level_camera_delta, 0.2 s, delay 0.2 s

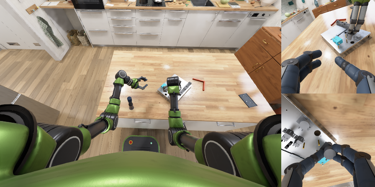R 242 736 465, -22 93 30, -97 -18 -16, 14, tips 0 -15 145, 12 17 147, -12 15 147. L 45 684 506, 82 41 39, 22 41 -89, 28, tips 0 23 146, 12 -22 147, -12 -22 146. Base. Camera 876, 0 87 50, 100 0 0

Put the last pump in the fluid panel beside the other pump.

R523529492489518497486t500508497i500489496m500495498 L476491517494486503499t500500500i500500500m500500500 B500500500
